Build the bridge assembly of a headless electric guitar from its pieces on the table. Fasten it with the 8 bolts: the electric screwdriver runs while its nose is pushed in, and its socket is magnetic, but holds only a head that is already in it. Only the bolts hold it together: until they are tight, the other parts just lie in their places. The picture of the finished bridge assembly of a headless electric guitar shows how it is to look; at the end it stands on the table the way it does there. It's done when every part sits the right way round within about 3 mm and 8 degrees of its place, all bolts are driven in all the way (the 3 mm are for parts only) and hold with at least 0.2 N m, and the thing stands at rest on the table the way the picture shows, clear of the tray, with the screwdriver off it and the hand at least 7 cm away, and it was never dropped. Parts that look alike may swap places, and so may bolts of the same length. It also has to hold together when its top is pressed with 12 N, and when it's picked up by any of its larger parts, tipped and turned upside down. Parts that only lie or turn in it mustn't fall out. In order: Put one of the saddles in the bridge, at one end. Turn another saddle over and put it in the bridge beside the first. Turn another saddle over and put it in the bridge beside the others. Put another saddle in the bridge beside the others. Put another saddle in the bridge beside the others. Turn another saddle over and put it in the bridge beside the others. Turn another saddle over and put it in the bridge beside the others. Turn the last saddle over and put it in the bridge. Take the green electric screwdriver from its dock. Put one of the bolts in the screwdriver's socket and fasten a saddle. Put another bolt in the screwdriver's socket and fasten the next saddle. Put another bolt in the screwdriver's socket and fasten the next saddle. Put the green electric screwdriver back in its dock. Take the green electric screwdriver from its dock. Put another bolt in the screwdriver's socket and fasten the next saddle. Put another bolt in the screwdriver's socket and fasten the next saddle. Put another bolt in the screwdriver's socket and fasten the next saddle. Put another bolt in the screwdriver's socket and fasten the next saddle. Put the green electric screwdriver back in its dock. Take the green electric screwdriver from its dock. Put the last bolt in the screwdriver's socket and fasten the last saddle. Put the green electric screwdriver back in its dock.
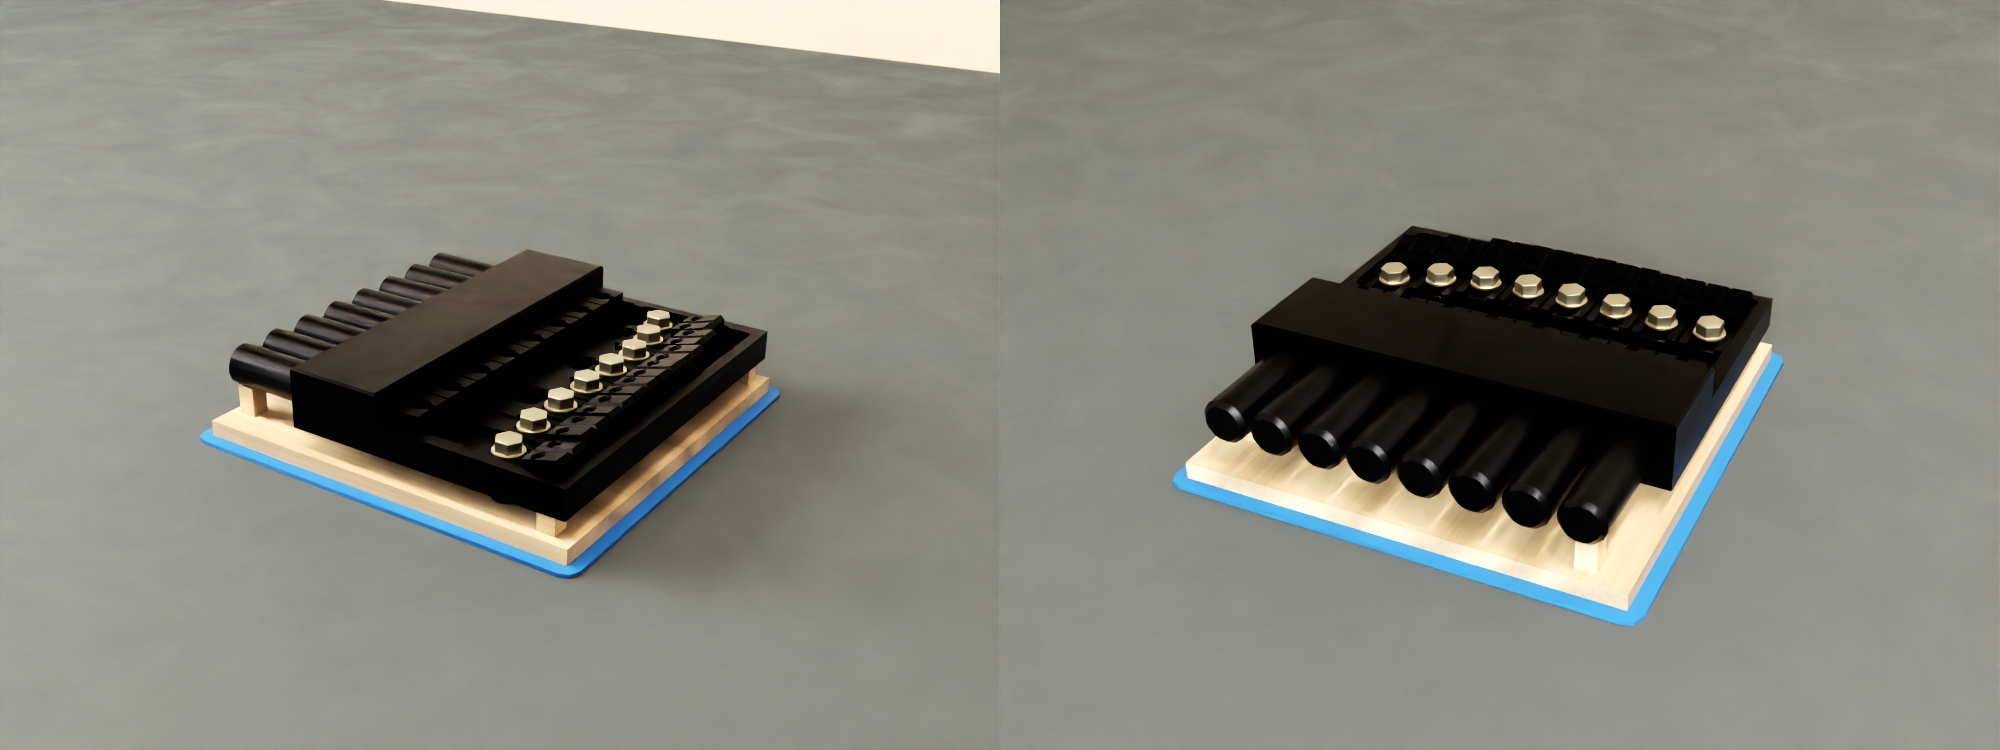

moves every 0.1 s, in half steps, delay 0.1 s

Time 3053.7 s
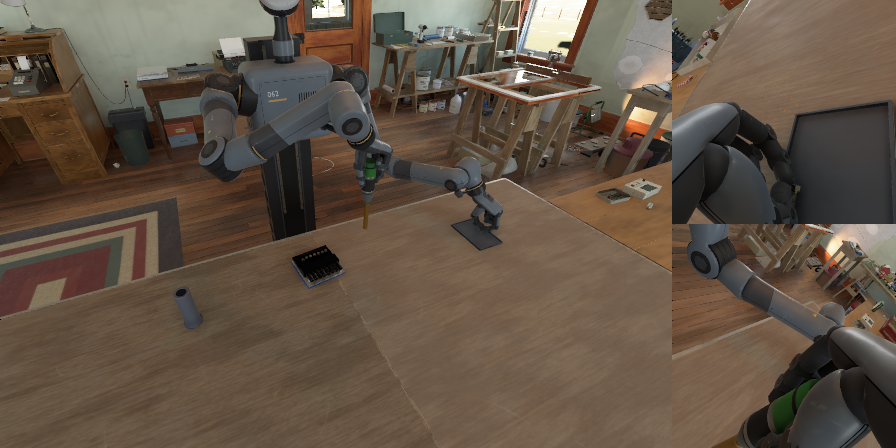C537 R520605442500600501572500570026t517516624i525560625m506559625r486543556e426592442 L624678475499600500414500551000t517461608i524450609m506456571r487460563e536642544

L496500498
L492500494
L490502493
L492504494
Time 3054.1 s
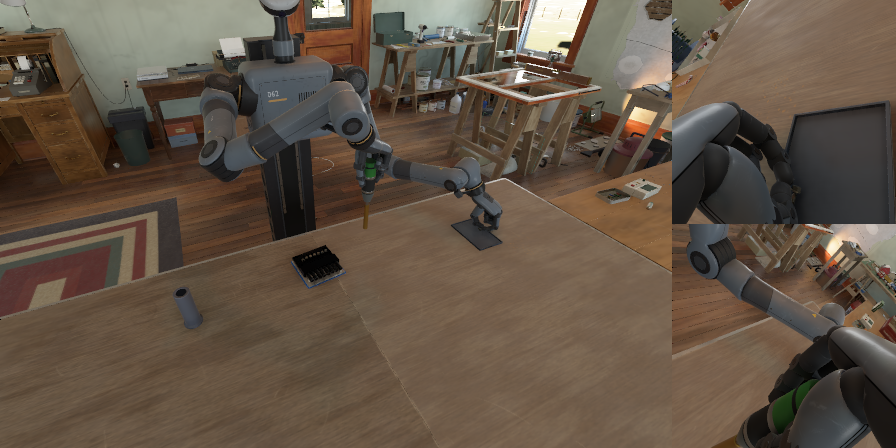C537 R520605442500600501572500570026t517516624i525560625m506559625r486543556e426592442 L624678475499600500414500551000t517461608i524450609m506456571r487460563e535642544

L492504494e500500504
L491502496
L491504496
L492502494
